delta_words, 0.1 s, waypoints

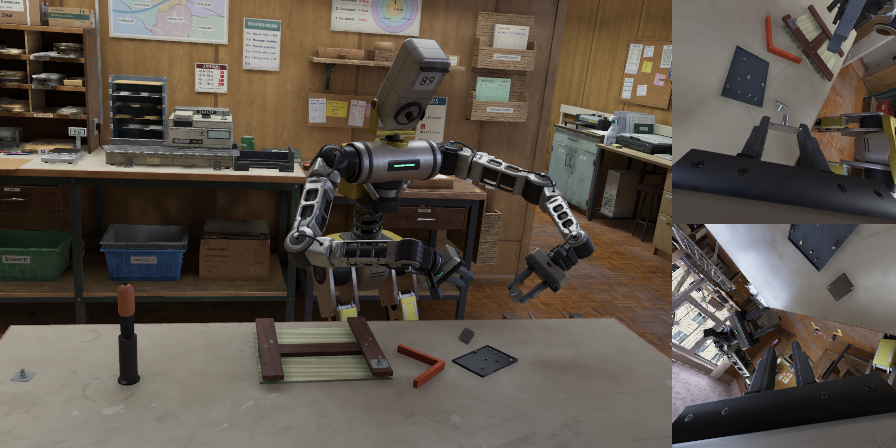R 365 560 1511, 77 44 46, -58 78 24, 22. L 525 610 1568, -75 64 -16, -52 -42 75, 39. Base. Camera 1515, 2 28 96, 100 -6 0

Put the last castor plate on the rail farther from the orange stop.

R right 2 up 2 away 2 tipright 1 L left 27 up 9 near 10 tipnear 2 cw 2 tipleft 6 close 10 B500500500
